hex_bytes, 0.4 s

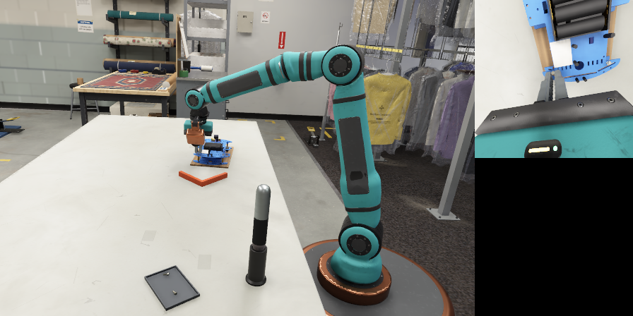R -136 472 1378, 0 99 11, 100 0 -3, 6. Base. Camera 534, 2 34 94, 100 -5 0

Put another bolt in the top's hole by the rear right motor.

7DD7FF8177F899A800FFF800800800
